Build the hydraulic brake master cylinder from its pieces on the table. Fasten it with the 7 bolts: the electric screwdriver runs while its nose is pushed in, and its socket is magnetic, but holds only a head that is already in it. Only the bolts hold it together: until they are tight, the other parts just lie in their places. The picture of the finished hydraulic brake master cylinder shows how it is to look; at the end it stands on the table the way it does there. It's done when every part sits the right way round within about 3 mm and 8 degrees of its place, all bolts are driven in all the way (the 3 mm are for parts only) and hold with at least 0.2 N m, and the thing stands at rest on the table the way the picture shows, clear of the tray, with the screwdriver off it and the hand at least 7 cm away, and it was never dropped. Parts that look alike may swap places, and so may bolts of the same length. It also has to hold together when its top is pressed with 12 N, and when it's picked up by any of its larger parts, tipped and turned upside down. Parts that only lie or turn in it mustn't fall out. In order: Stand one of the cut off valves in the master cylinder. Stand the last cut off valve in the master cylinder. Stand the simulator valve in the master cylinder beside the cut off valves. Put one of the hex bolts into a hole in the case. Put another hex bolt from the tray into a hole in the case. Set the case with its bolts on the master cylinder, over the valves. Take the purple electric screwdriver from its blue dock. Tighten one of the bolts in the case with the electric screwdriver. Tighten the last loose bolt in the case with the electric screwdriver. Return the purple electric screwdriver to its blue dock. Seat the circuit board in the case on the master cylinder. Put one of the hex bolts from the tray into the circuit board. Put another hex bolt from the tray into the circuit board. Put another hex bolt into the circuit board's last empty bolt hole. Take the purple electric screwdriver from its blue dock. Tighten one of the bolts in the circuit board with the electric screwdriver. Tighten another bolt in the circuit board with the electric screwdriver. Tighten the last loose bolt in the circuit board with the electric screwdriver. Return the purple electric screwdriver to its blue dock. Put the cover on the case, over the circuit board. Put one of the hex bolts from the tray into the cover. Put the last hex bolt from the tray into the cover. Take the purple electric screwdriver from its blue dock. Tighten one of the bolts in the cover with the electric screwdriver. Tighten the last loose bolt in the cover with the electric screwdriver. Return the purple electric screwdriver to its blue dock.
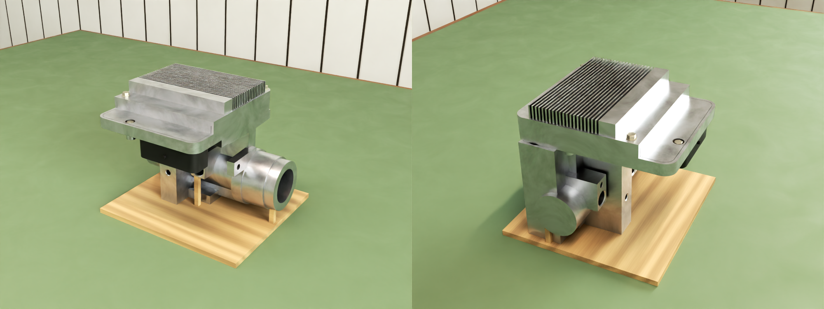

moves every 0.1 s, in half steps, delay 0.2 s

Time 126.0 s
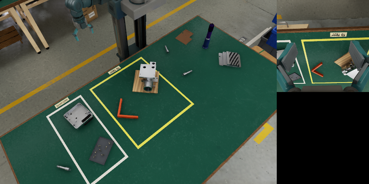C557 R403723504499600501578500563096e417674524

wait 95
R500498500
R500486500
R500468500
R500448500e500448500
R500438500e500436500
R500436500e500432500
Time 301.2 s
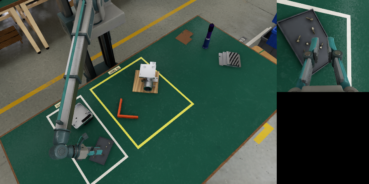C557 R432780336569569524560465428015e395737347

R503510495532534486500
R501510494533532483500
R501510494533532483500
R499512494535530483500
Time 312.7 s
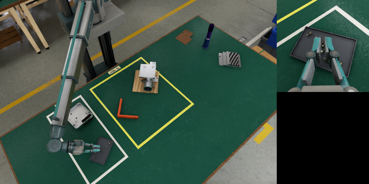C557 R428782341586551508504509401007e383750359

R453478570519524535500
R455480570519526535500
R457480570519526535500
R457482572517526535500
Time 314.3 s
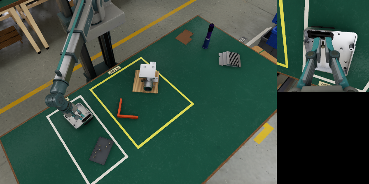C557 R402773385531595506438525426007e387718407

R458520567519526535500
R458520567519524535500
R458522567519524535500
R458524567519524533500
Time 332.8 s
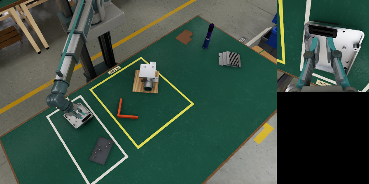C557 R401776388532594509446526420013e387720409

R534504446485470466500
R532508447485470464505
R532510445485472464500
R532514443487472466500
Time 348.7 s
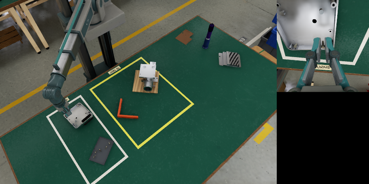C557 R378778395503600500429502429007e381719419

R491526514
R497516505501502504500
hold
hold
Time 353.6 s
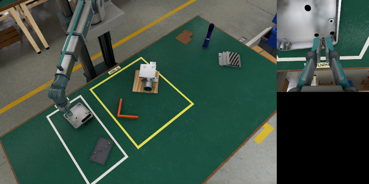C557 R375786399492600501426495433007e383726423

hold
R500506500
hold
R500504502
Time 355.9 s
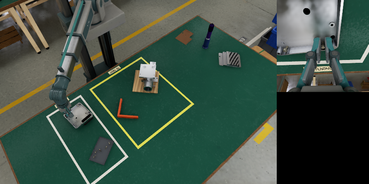C557 R375789399492600501426495433007e383729423

hold
hold
hold
hold
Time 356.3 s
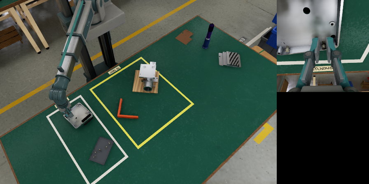C557 R375789399492600501426495433013e383729423

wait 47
R502492500
R502480500
R511468504500500498500
R525458511495498495500
R553458522491496485500
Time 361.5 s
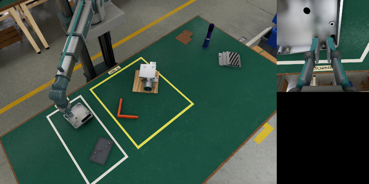C557 R375788399492600501426495433013e383728423

R584460532486492478507
R605466538482490473500
R610470540480490471500
R594476534483492475500
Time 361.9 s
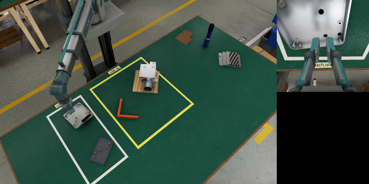C557 R382781402498600497427496431013e386722428

R570482527488494480500
R544490518493496487500
hold
hold
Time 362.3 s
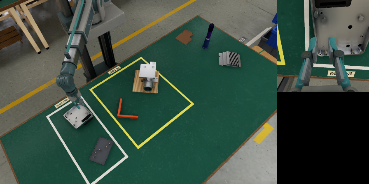C557 R397777408512598487431499428020e393719440

hold
hold
hold
hold
hold
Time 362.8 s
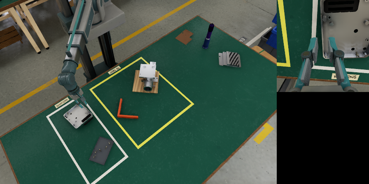C557 R400776409515598486431500427020e394719441

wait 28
R500502500500500500503
R502510500500500500503
R504520499500500500496
R506532499
R506538499
R506540497
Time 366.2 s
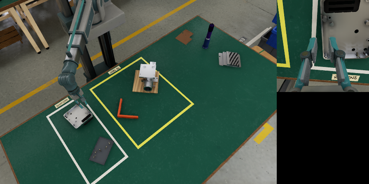C557 R400777409515598486431501427023e394720441

R506538497
R505532495
R505526495
R504518497
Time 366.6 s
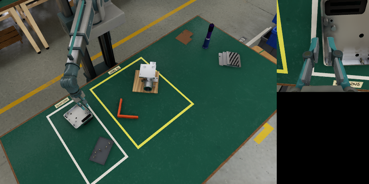C557 R401783409515598486431501427016e395725441

hold
hold
R500500500500500500484
hold
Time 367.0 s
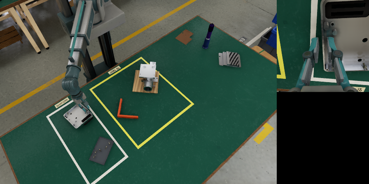C557 R402787408515598486431501427016e395728440

hold
hold
hold
hold
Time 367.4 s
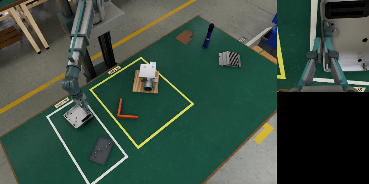C557 R402787408515598486431501427003e395728440

hold
hold
hold
hold
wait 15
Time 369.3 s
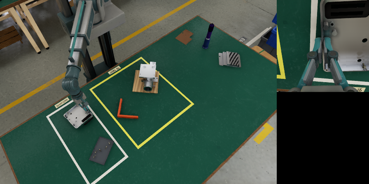C557 R402787408515598486431501427003e395728440

hold
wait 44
R498490500
R498476500
R498458502
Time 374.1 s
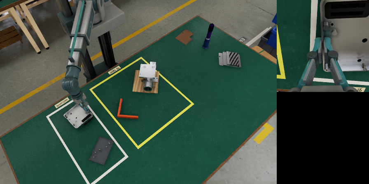C557 R402787408515598486431501427003e395728440

R500444502498496500500
R510444508496486503500
R523450516495474505500
R537462521495462505500
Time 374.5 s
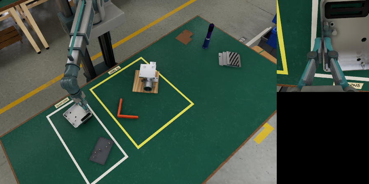C557 R402783408516598487431501427003e395724440

R543470524495456507500
R546476526495452507500
R546480526495452507500
R546482528495452505500
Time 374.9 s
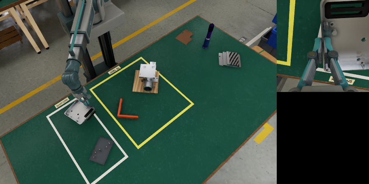C557 R407775411516598487445498416003e399718443

R546480528495452505500
R544480526495452505500
R542480526495452507500
R542482526495452507500
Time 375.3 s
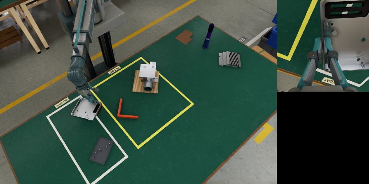C557 R413773415515598489467495406003e406715446

R542482526497452505500
R544482526497452505500
R546482526495452505500
R546480528495452505500
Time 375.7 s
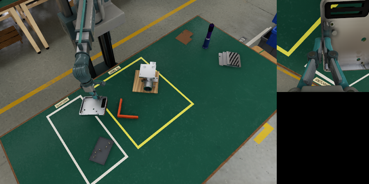C557 R421769420514599492497492400003e412713449

R547480530494452503500
R545480530496452503500
R542480528496452503500
R542482526497452505500
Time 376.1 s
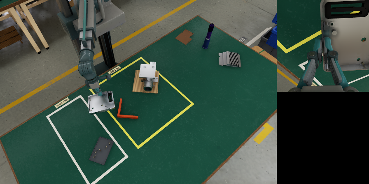C557 R429767424514599493524490404003e418710453

R543482524495452505500
R543482524494452503500
R543480524494452503500
R542480526496452503500
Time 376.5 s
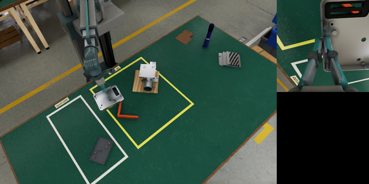C557 R436764429512599496550490414003e424708456

R544480526496452503500
R544480526496452503500
R544480526496450503500
R544482526496452503500
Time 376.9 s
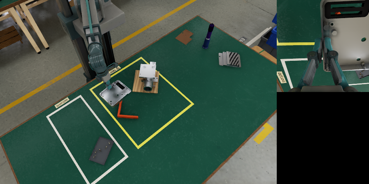C557 R443761433511599497571490431003e431705459

R544482528496452503500
R544482528496452503500
R544482528496452501500
R544482528498452500500
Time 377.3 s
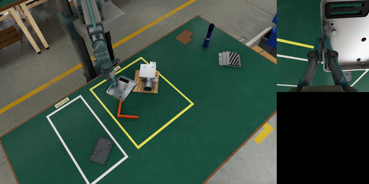C557 R450758437510600498588491453003e437703462

R546480528498452500500
R546478528498452502500
R546478528496450503500
R546478526496450503500
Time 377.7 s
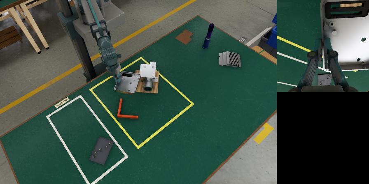C557 R457756441508600499597492479003e443701465

R546480526498452500500
R546482526498452500500
R544484526498452500500
R546486526498452502500
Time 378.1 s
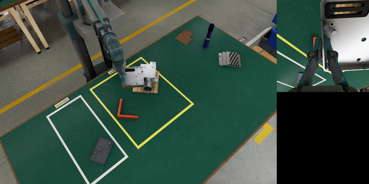C557 R464753445506600499600494503003e450698469

R546486526498452502500
R546488526498452502500
R544490526498452502500
R542494526500452500500
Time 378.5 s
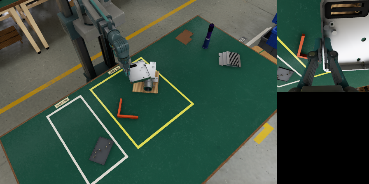C557 R472750450505600500594496533003e457696472

R542498526500452500500
R542498526500452500500
R544498526500452502500
R546498528500450502500
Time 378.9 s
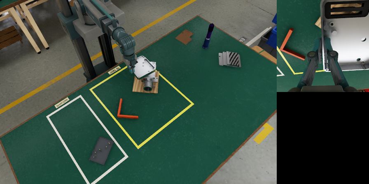C557 R479749454503600500582497557003e463695475

R546498528500450500500
R547500530500452500500
R544502528500452500500
R544504528500452502500
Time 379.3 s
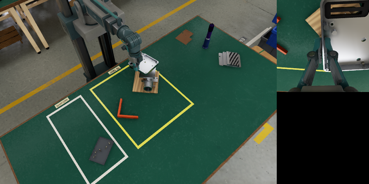C557 R486749458501600500563499578003e470695478

R544506526500452502500
R544508526500452502500
R544512526500452502500
R539518523502458500500
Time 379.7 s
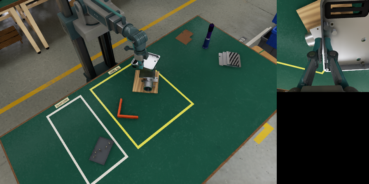C557 R493750463500600500540500592003e477696481

R530522519502468500500
R519518513502480500500
hold
R505504503
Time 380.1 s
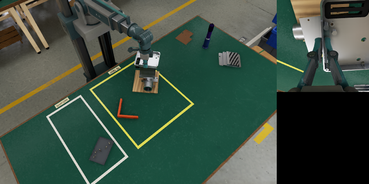C557 R499752466499600500518500598003e483698484

hold
hold
hold
hold
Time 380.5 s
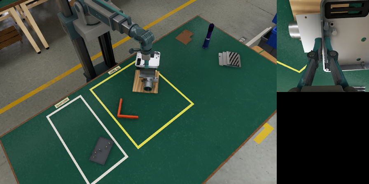C557 R501754467499600500512500599003e484699485

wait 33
R498498498
R494498489
R489500476
R480504459
R473506444502500500500
R470510441
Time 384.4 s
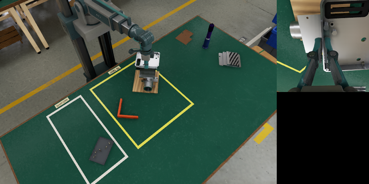C557 R500754466499600500512500599003e483700483

R475512444502500502500
R482518461502500502500
R491520477
R496516493
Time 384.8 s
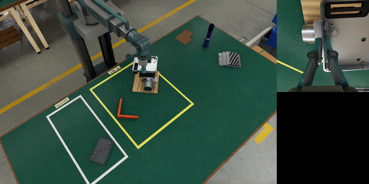C557 R496756457499600501512500599003e480701475

R500508498
R500502500
hold
hold
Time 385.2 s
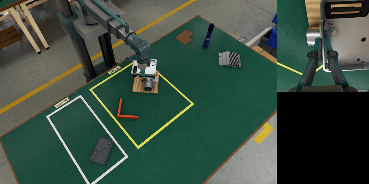C557 R495759454498600501512499599003e480703472

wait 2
R500502500
R502506500502500498500
R502510498
R500512498
